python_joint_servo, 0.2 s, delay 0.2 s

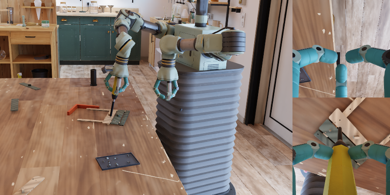R joints 108 -5 -115 78 -101 87 -23, 524 67 156, 15 -11 -98, -26 -96 7, 25, tips 0 -21 132, 17 9 133, -18 9 132. L joints 119 62 -118 131 -110 96 -130, 366 290 175, 0 0 -100, -97 -23 0, 15, tips 0 16 133, 13 -7 133, -14 -8 133. Torso joints 312. Base. Camera 1088 1597 644, -41 -86 -30, -91 42 4
right.servo_j([1.893, -0.094, -2.015, 1.363, -1.759, 1.517, -0.395])
right.gripper.move(0.025)
right.move_thumb(0.000, -0.021, 0.132)
right.move_index(0.017, 0.009, 0.133)
right.move_middle(-0.018, 0.009, 0.132)
left.servo_j([2.072, 1.073, -2.058, 2.288, -1.928, 1.668, -2.270])
left.gripper.move(0.015)
left.move_thumb(0.000, 0.016, 0.133)
left.move_index(0.013, -0.007, 0.133)
left.move_middle(-0.014, -0.008, 0.133)
torso.move(0.312)
base.move(0.000, 0.000, 0.000)

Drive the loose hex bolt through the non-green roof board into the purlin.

right.servo_j([1.835, -0.080, -2.007, 1.135, -1.671, 1.554, -0.655])
right.gripper.move(0.010)
right.move_thumb(0.000, -0.012, 0.126)
right.move_index(0.005, 0.001, 0.124)
right.move_middle(-0.005, 0.001, 0.122)
left.servo_j([2.072, 1.074, -2.058, 2.289, -1.928, 1.668, -2.269])
